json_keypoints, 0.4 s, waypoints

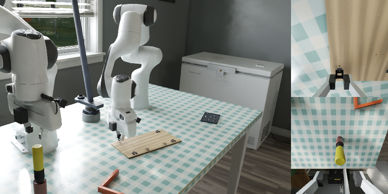R 399 -597 263, 0 0 -100, 100 0 0, 54. L 308 -111 39, 1 0 -100, 96 -29 1, 15. Camera 1085 -1031 635, -55 78 -31, 81 59 5
{"right": {"points": [398.8, -597.5, 383.0, 362.5, -597.4, 262.8, 436.2, -597.2, 263.1]}, "left": {"points": [307.2, -110.6, 159.0, 325.0, -115.8, 39.2, 291.6, -105.5, 38.9]}}

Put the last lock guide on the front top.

{"right": {"points": [400.4, -598.2, 382.1, 363.0, -597.0, 262.3, 436.7, -597.3, 262.0]}, "left": {"points": [307.2, -110.6, 156.0, 322.8, -115.1, 36.2, 293.9, -106.2, 35.9]}}
